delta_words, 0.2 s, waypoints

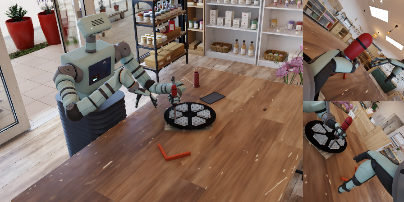R -83 790 1396, 1 100 0, 100 -1 -3, 81, tips 13 -11 103, 18 87 105, 3 89 105. L 28 824 1492, -78 -7 -62, -61 -8 79, 0, tips 30 -53 87, 16 -30 59, 4 -30 57. Base. Camera 1007, -3 48 88, 100 7 0

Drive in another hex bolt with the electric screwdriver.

R right 0t500500500i500501499m500500500 L down 3 tipleft 1t498498499i501492487m500492491 B500500500
